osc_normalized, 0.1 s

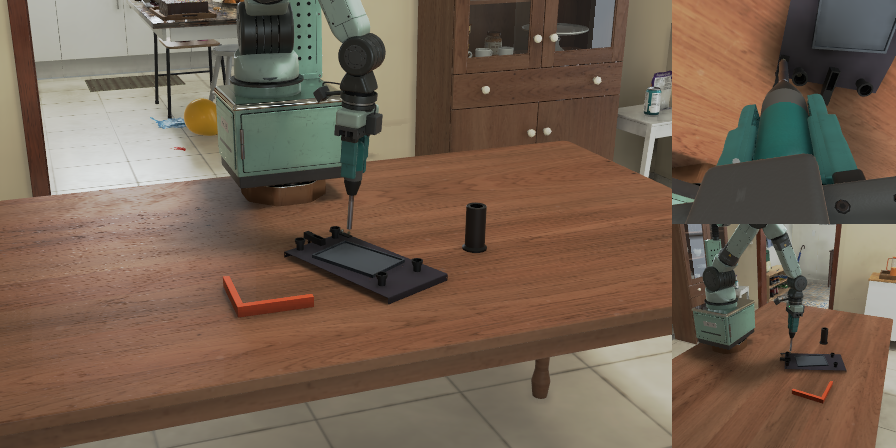R 354 47 155, -4 -6 -100, 71 -70 2, 37. Camera 1975 -529 685, -89 30 -35, 32 95 -1

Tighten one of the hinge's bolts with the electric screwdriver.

[-0.001, -0.001, -0.008, 0.000, 0.000, 0.000, 1.00]
